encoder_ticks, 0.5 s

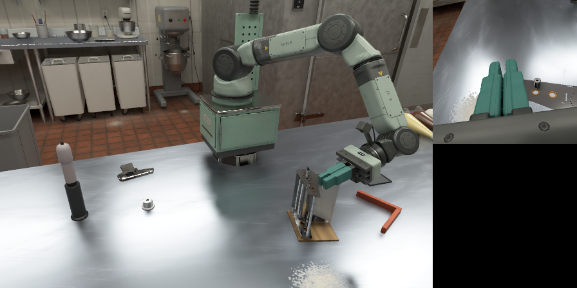R joints -34 66 -15 80 -51 81 -37, 519 -8 195, 3 -96 -28, -100 -3 1, 6. Camera 975 -466 579, -84 32 -44, 35 94 1
1661,2798,1876,2961,1466,2967,1622,6

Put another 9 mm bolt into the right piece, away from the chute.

1660,2805,1875,2996,1464,2941,1654,0
